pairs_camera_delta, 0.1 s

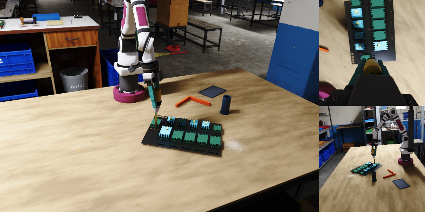R -10 -14 1068, 16 90 40, -39 43 -81, 37. Camera 621, 2 -88 -47

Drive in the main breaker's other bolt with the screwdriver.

position x=+0 y=+4 z=+2 rotation rx=-0.2 ry=-0.1 rz=+0.1 grip=-36
